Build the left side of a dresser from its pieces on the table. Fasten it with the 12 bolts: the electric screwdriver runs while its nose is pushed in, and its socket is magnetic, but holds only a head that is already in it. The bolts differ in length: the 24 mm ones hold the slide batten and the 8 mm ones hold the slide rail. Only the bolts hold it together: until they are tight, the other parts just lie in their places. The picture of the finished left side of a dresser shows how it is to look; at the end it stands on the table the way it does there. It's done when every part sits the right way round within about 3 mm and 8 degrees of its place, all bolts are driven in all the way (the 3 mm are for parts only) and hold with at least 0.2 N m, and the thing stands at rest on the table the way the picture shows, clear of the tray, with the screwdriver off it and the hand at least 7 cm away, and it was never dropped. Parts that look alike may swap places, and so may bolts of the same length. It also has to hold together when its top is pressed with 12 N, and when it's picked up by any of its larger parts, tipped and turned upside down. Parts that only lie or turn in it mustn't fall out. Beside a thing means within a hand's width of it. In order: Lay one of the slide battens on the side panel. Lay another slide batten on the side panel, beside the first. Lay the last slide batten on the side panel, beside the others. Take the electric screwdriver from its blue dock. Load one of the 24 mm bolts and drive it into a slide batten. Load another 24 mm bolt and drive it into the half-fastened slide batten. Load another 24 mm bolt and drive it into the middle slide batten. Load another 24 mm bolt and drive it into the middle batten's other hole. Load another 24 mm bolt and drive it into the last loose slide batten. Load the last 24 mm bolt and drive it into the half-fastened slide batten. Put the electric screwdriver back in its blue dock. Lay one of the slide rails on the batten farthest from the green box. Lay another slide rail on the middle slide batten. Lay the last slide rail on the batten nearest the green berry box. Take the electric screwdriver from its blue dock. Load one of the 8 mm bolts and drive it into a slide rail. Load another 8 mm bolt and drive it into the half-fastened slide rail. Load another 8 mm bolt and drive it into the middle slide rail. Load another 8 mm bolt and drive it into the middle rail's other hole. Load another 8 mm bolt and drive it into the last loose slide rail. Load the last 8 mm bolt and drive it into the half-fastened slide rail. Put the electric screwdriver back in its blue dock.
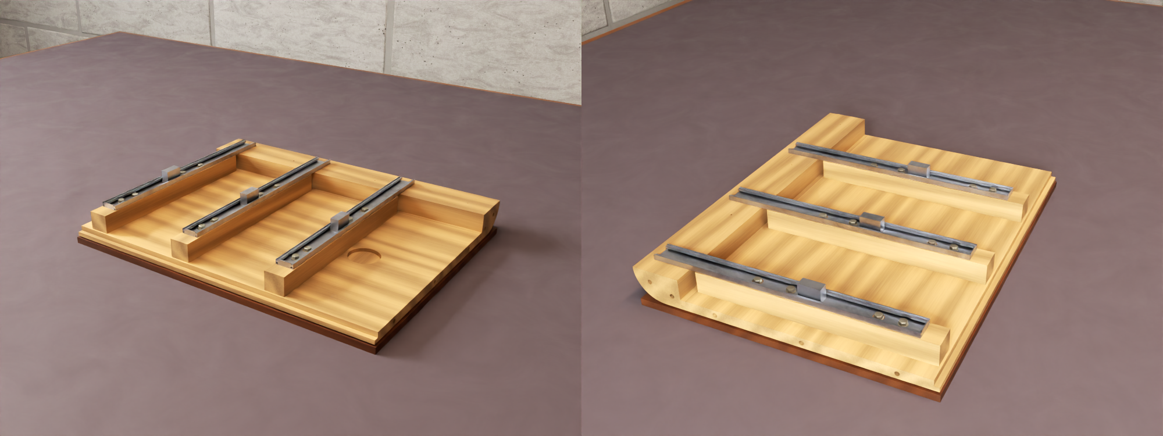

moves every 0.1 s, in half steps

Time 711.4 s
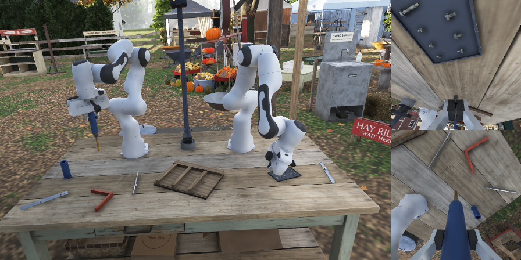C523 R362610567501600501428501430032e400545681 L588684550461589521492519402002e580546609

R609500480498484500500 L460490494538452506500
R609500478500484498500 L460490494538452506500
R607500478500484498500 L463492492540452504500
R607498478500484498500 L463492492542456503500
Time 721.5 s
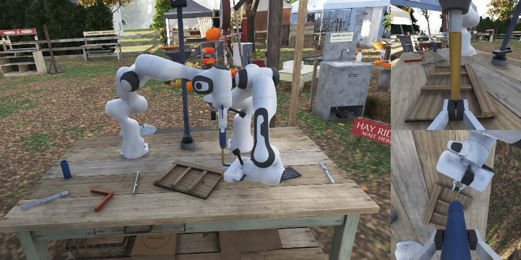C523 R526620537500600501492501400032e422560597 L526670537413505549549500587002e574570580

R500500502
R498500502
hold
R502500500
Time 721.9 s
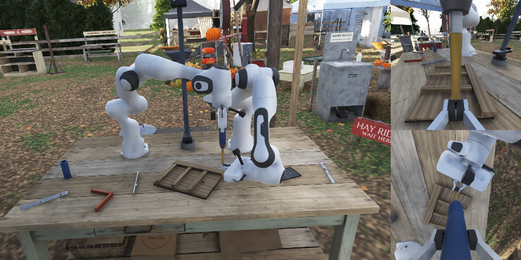C523 R526620537500600500492500400032e421560597 L526669538413505549549500587002e574570580

R504502498
hold
hold
R500502500
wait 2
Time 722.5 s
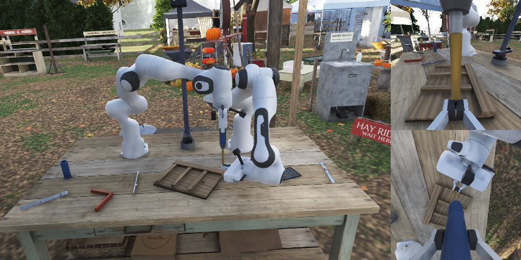C523 R526620537500600501492501400032e422560597 L526670537413505549549500587002e574570580

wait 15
R500504500
R500506500
R500508500
R500508500
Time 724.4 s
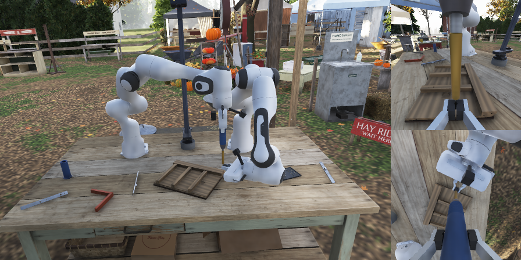C523 R526621537500600501492501400032e422560597 L526670538413506549549500587002e574570580

R500508500
hold
R500506500
hold
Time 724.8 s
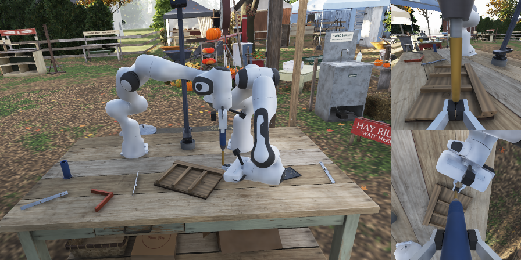C523 R526621537500600500492500400032e422560596 L526670538413506549549500587002e574570580

hold
R500506500
hold
R500500500
R500492500
R500494498 L500498500
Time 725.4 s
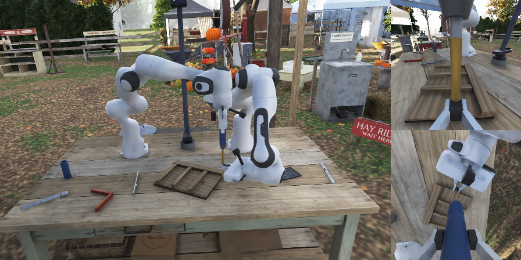C523 R526621537500600501492500400032e422560597 L526669537413505549549500587000e574570580

hold
hold
hold
hold
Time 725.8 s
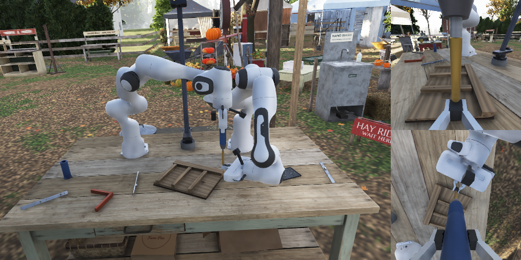C523 R527621537500600500492500400032e422560597 L526669537413505549549500587000e574570580

hold
hold
hold
hold
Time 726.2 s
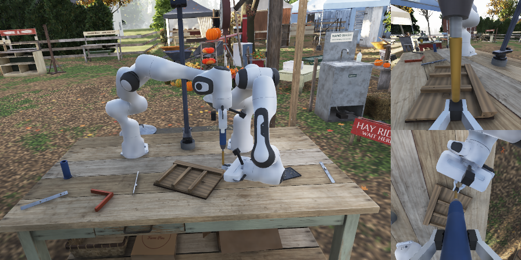C523 R526621537500600501492501400032e422560596 L526669537413505549549500587000e574570580

hold
hold
hold
hold
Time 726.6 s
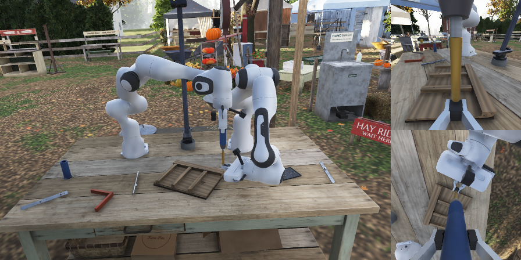C523 R527621537500600501492501400032e422560597 L526669537413505549549500587000e574570580

hold
hold
hold
hold
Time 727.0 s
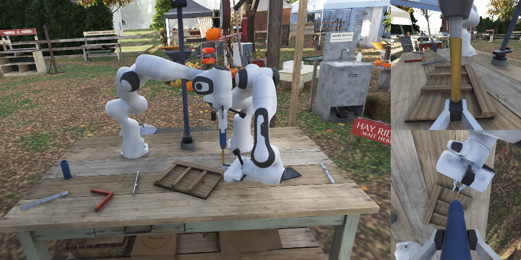C523 R527621537500600501492501400032e422560596 L526669537413505549549500587000e574570580

hold
hold
hold
hold
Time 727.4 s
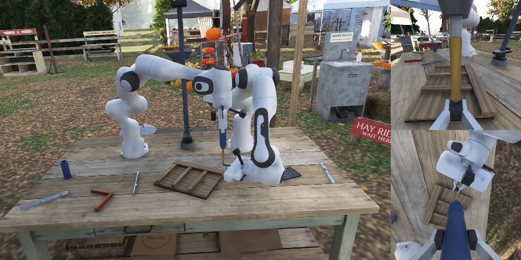C523 R526621537500600501492501400032e422560596 L526670537413505549549500587000e574570580

hold
hold
R500498500
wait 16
L500500500500500500514
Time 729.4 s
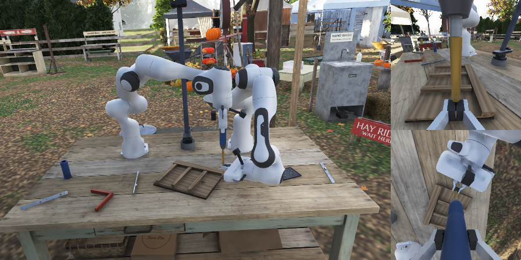C523 R527621537500600501492501400032e422560596 L526669537413505549549500587002e574570580

L500500500500500500512
hold
hold
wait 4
R500496500 L502500498
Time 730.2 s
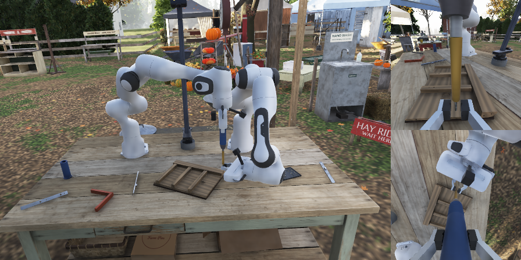C523 R527621537500600501492501400032e422560596 L526669537413505549549500587014e574570580

R500494500 L517500492
R498492502 L536500484498500498500
R485492510 L562502485491500493500
R469490521500502500500 L582506491481500488496
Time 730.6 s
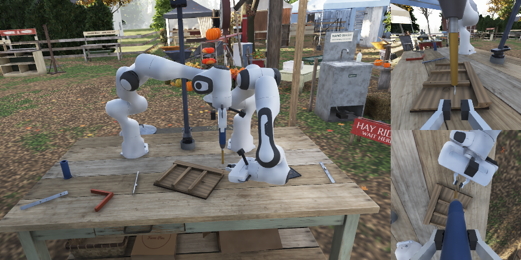C523 R525620538500600501492501400032e421559597 L533670535413509549549501587014e577570580

R450494537500512500500 L596512503472502481500
R432500553500526502500 L599518515465504474500
R419508561500538504500 L598520525459506469500
R412510563499546506500 L597520529455510467500
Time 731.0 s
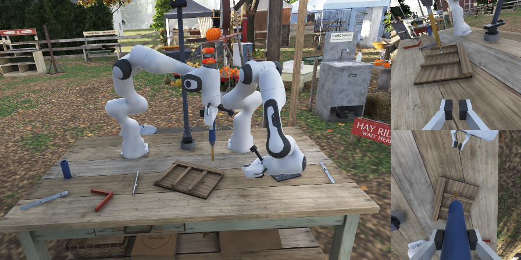C523 R512620548500600500475500403032e411547609 L554673538418535545552514584009e579562587

R407514558499554506500 L597520529454514465500
R406514552499558508500 L596520527452516460500
R404514550499556506500 L595522529452518458500
R404512548498554502500 L595520529454520459500
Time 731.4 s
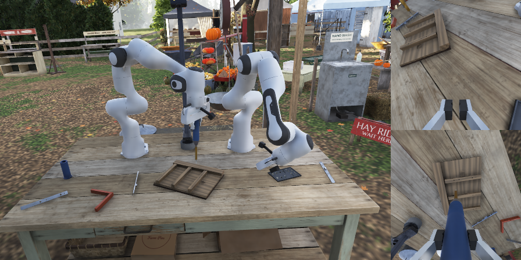C523 R492624559496600500438498422032e404538630 L575678543436568535566525571009e578552598

R404514548498550498500 L596520527457522457500
R402516545500546498500 L596518525459524455500
R404518548500532496500 L596518525463524456500
R406518546500520496500 L600518527465524456500
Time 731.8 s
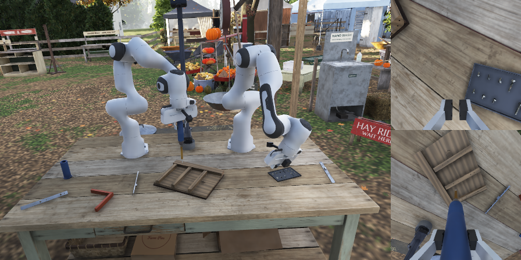C523 R474627568499600501417499444032e398536655 L593681548461589521581523554009e577545608

R415524543 L600522527469524456500
R430530534500502500500e483514562 L596524527472520461500
R457534521 L586528526480516467500
R483530510 L574532522485514474500
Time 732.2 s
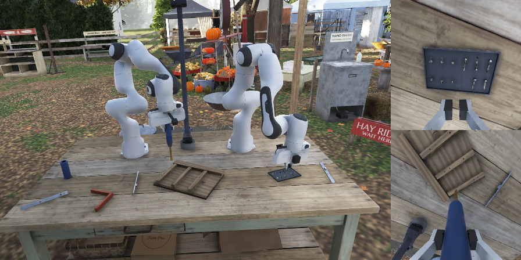C523 R456634576502600500414502449032e393539668 L616686554492600504593506535009e579545610

R498518504 L547536513492508483500
L519532506495502491500
L504520500
R500498500 L500508502500500498500
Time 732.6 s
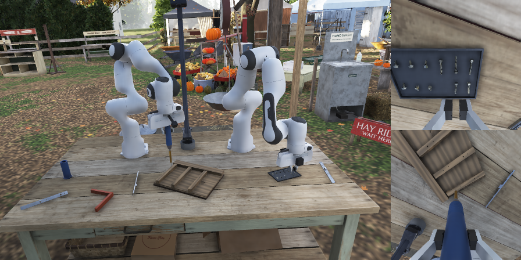C523 R456637577501600500414501449032e394539667 L622693556500600500595500532009e582548605

hold
L498502500
hold
hold
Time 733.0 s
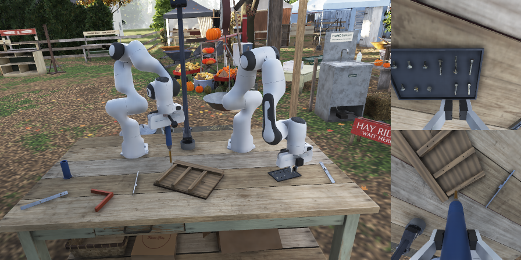C523 R456637577501600500414501449032e394539667 L622693556501600500595499531009e582548604

hold
hold
hold
hold
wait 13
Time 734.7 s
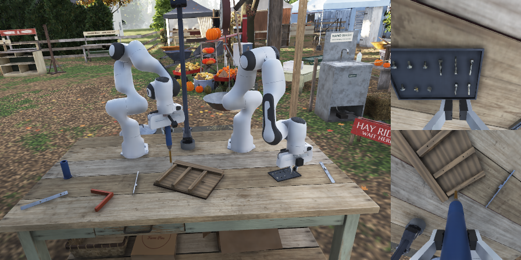C523 R456637577501600500414501449032e394539667 L622693556501600500595499531009e582549604

hold
hold
hold
hold
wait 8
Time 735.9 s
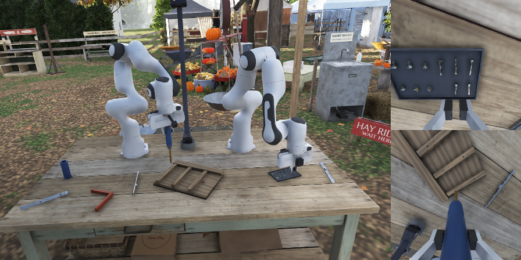C523 R456637577501600500414501449032e394539667 L622693556501600500595499531009e582549604

hold
hold
hold
hold
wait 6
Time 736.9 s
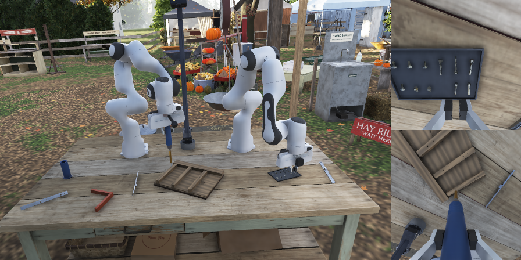C523 R456637577501600500414501449032e394539667 L622693556501600500595499531009e582549604

hold
hold
hold
hold
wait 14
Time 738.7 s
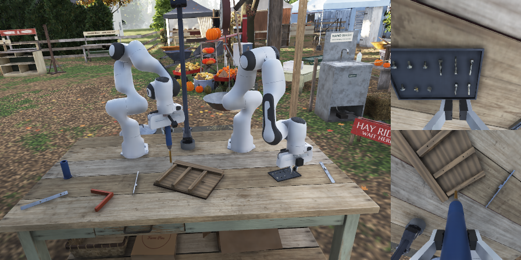C523 R456637577501600500414501449032e394539667 L622693556501600500595499531009e582549604

hold
hold
hold
hold
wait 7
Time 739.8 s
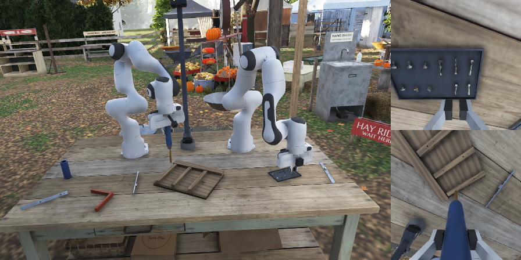C523 R456637577501600500414501449032e394539667 L622693556501600500595499531009e582549604

hold
hold
hold
hold
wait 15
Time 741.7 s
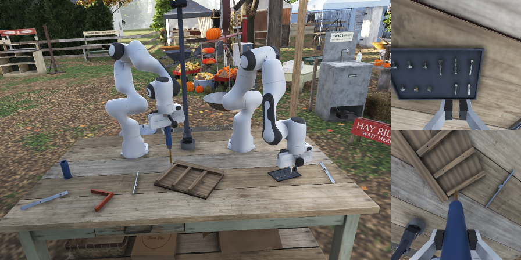C523 R456637577501600500414501449032e394539667 L622693556501600500595499531009e582549604

hold
hold
hold
hold
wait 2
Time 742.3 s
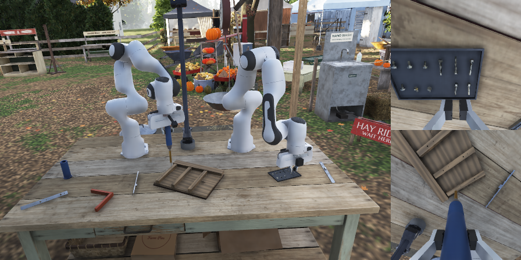C523 R456637577501600500414501449032e394539667 L622693556501600500595499531009e582549604

hold
hold
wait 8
L500502500500502500500
R500502502 L500510500500506500500
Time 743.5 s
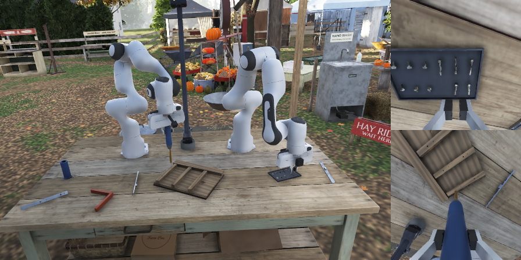C523 R456637577501600500414501449032e394539667 L622693556501600500595499530009e582549604

R500506504 L500518500500510500500
R500508504 L498522500500510500500
R498508502 L500518500498510500500
R500506502 L500516500
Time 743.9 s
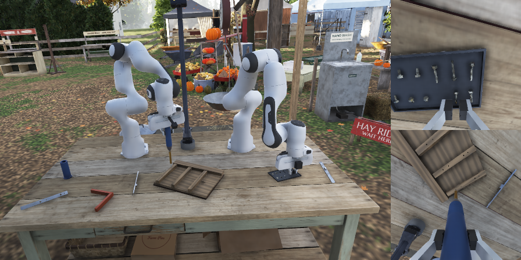C523 R456639577501600501414501449032e394539667 L622697556501600499597500523009e584551601

R500504500 L500510500
R500502500 L500508498
R500502500 L500506500
hold
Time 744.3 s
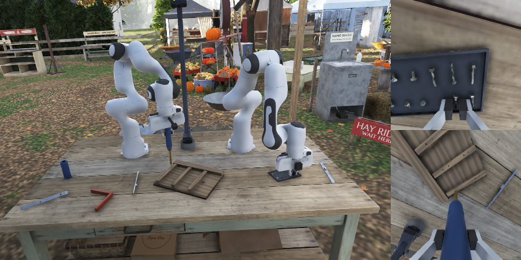C523 R456640578501600500414501449032e394539667 L622699556501600499597500523009e586552600

R500502500 L500502500
R498502500
R498504500 L500502500
R500502500
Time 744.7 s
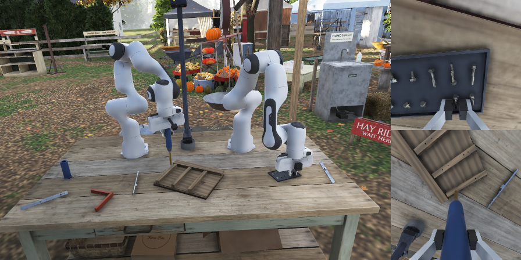C523 R456641577501600501414501449032e394538666 L622699556501600499597500523009e586553600

R500502500
R500500500
R500500500
hold
hold
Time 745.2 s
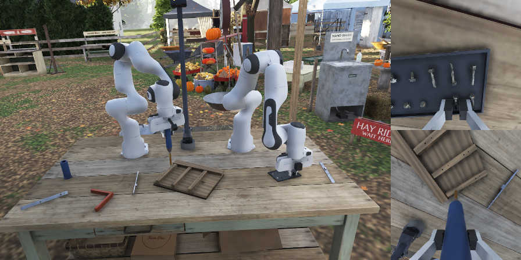C523 R456641577501600500414501449032e394538666 L622699556501600499597500523009e586553600

hold
hold
hold
hold
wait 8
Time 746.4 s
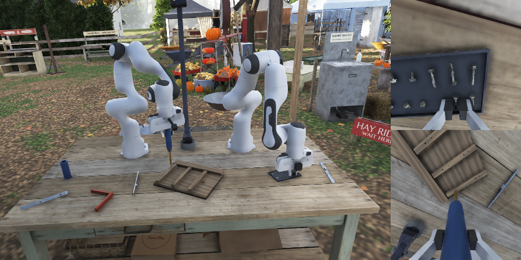C523 R456641577501600500414501449032e394538666 L622699556501600499597500523009e586553600

hold
hold
hold
hold
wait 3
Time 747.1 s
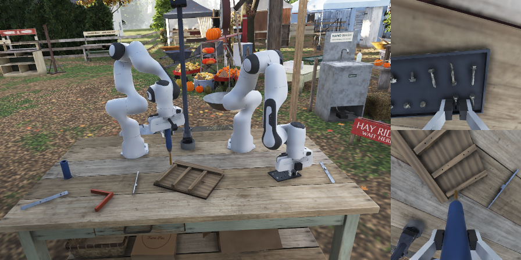C523 R456641577501600500414501449032e394538666 L622699556501600499597500523009e586553600

hold
hold
hold
hold
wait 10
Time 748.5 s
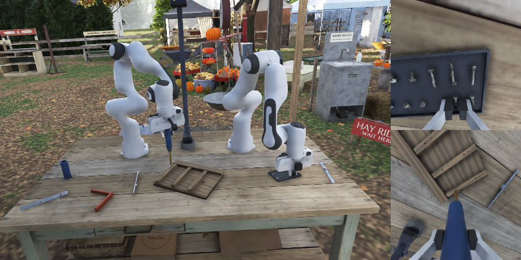C523 R456641577501600500414501449032e394538666 L622699556501600499597500523009e586553600

hold
hold
hold
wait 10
L500500500500500500491
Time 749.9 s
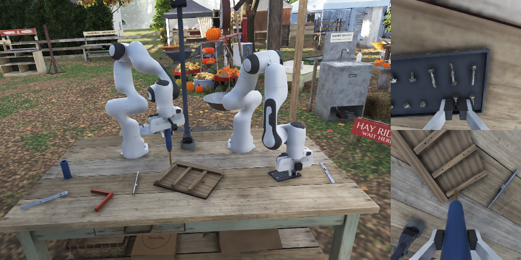C523 R456641577501600500414501449032e394538666 L622699556501600499597500523009e586553600

R500502500
R502508500
R502512500
R500510502
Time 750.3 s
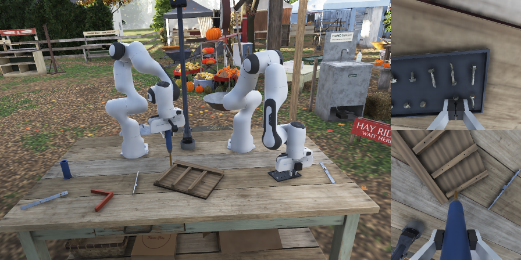C523 R456643578501600501414501449032e395538664 L622699556501600499597500523002e586553600

R498506500
R500504500
R500504500 L500490500
L498476500502500502500
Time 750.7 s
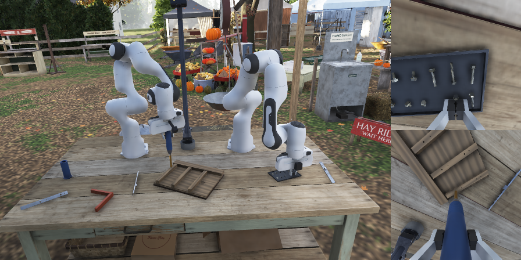C523 R456644578501600500414501449032e395538664 L622698556501600499597500523002e585552600

R500504500 L482460500505496507500
R500506500 L455450503510490515500
R500508500 L429450502515484524500
L409460504522480533500
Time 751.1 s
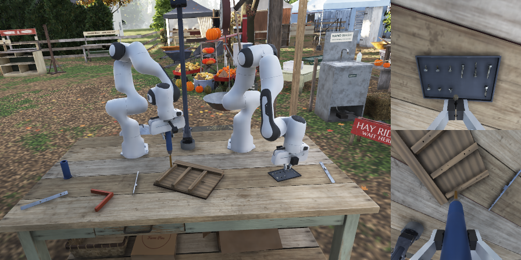C523 R456645577501600501414501449032e395538663 L611688557487599507594510532002e580546609

R500506502 L399470503528478537500
L393474502533476542500
L391476500537474542500
R498506502 L393480500539474543500
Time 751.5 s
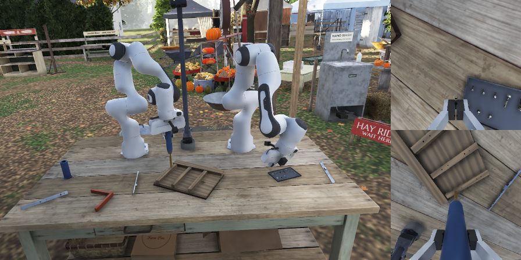C523 R456645578501600500414501449032e395538663 L589683557458587524581524553002e577544611

L395480500541476543500
R498506502 L399480501546476541500
R498506500 L399478501548478542500
L399478501548480540500
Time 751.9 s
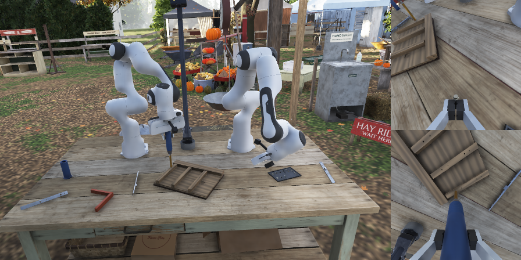C523 R456645578501600500414501449032e395538663 L570679557434565538565525572002e578548603

R498506498 L397476500548484538500
L395476500550486538500
R500506500 L393478500548488536500e492542447
R502504500 L395480500545492531500
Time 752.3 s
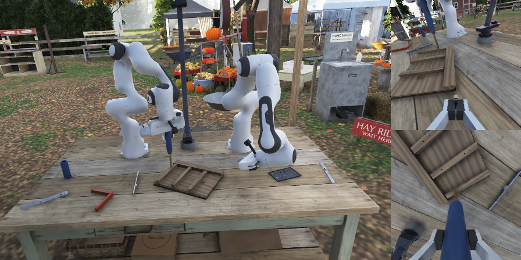C523 R456645577501600501414501449032e395538663 L545674557416526548551510585002e577556593

R502504502 L401480501537496526500
R500506502 L411482500530496521500
R498506502 L430486498519496514500
L450492498509498507500
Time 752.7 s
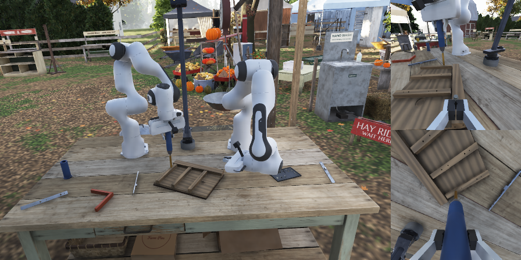C523 R456645578501600500414501449032e395538663 L529670558413507549550501587002e574561587

L472496499
L488498501
R500506502
hold
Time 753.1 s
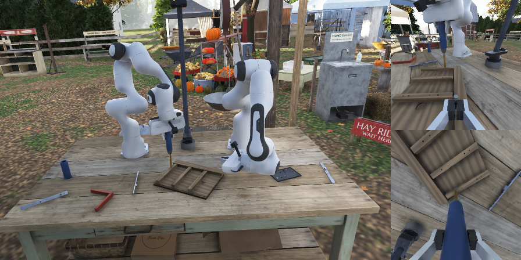C523 R456646578501600500414501449032e395538663 L526670557413506549549500587002e573561587

hold
R498506500
hold
hold
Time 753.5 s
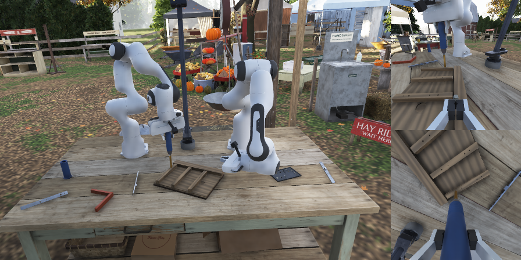C523 R456646578501600500414501449032e395538663 L526670557413506549549500587002e573561587

hold
hold
R500506500
hold
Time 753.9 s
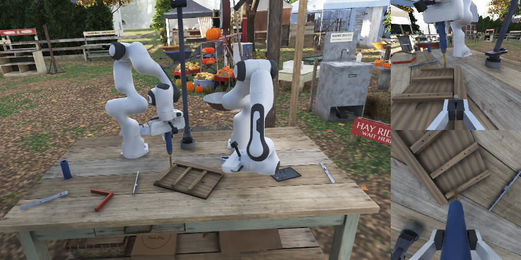C523 R456646578501600500414501449032e395538663 L526670557413506549549500587002e573561587

hold
hold
hold
hold
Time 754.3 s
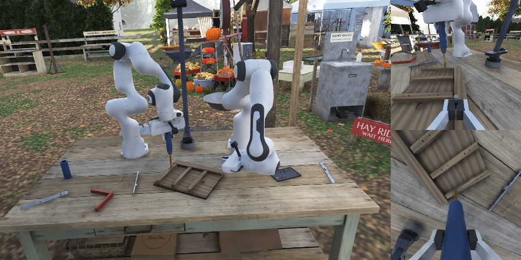C523 R456646578501600500414501449032e395538662 L526670557413506549549500587002e573561587

hold
R500506500
hold
hold
